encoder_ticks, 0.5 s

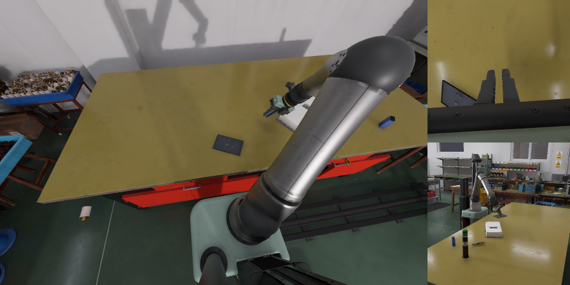R joints 47 30 11 104 30 53 -49, 494 -229 92, 27 40 -88, -9 -89 -44, 10. Torso joints 404. Base. Camera 2 139 643, 55 -9 -83, -16 -99 0
2586,2385,2168,3231,2391,2651,1493,10,404,0,0,2048

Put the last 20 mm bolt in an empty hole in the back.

2590,2344,2164,3380,2588,2648,1743,10,404,0,0,2048
